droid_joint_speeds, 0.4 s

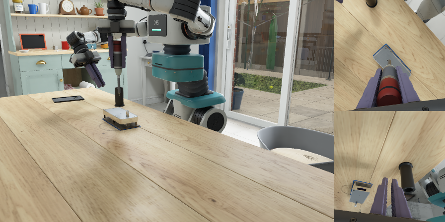R joints 77 40 -83 95 -64 74 -63, 409 -54 866, -30 55 -78, -92 -39 7, 9. L joints 103 49 -85 113 -76 100 -52, 402 201 981, 0 -1 -100, -89 45 0, 31. Torso joints 302. Base. Camera 763 1348 1112, -43 -87 -26, -90 44 0

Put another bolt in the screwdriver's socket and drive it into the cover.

[0.36, 0.26, -0.26, 0.26, -0.34, 0.24, 0.31, 0.93, -0.09, 0.41, -0.04, 0.24, -0.10, -0.05, -0.19, 1.00, -0.007, 0.000, 0.000, 0.000]
